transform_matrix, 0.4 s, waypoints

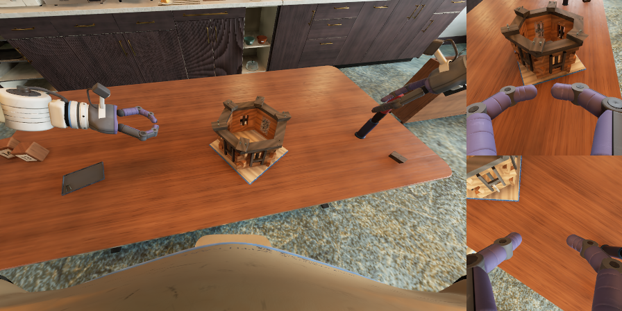R 479 -435 302, 37 33 -87, 67 -74 0, 55, tips 0 -36 146, 0 35 147. L 423 223 268, 36 -79 -50, -91 -41 0, 15, tips 0 16 130, 0 -16 130. Base. Head 0 55. Camera 92 7 587, 57 0 -82, 0 -100 1
right matrix: 0.642 0.674 0.367 0.479 0.586 -0.739 0.332 -0.435 0.495 0.002 -0.869 0.302; gripper: 0.055; thumb: 0.000 -0.036 0.146; index: 0.000 0.035 0.147
left matrix: 0.208 -0.911 0.356 0.423 -0.455 -0.413 -0.789 0.223 0.866 0.002 -0.500 0.268; gripper: 0.015; thumb: 0.000 0.016 0.130; index: 0.000 -0.016 0.130
base: 0.000 0.000 0.000
head: 0.000 0.961

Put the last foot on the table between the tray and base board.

right matrix: 0.642 0.673 0.366 0.480 0.583 -0.739 0.336 -0.440 0.497 -0.002 -0.868 0.300; thumb: 0.000 -0.035 0.146
left matrix: 0.207 -0.911 0.355 0.424 -0.460 -0.411 -0.787 0.218 0.863 0.000 -0.505 0.269; gripper: 0.014; index: 0.000 -0.015 0.131
base: 0.031 -0.088 -0.056
head: 0.001 0.961
